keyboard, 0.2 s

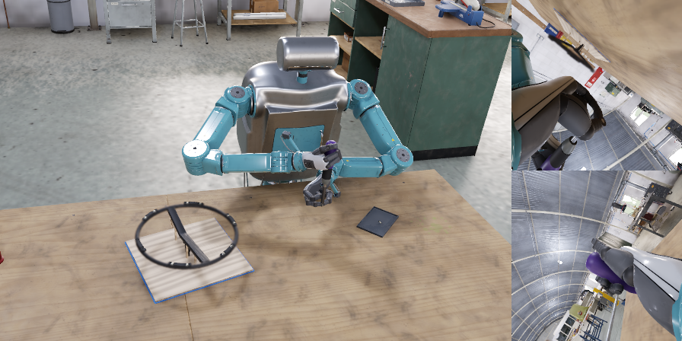R 314 762 1404, 89 -39 23, 22 -6 -97, 0, tips 67 95 78, 21 31 75, 5 28 63. L 263 961 1383, 23 -7 -97, 96 -12 24, 0, tips 19 -41 106, 19 -52 106, 6 -45 63. Base. Camera 1093, 3 52 85, 100 -5 0

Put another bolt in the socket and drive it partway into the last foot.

R> a2 r7
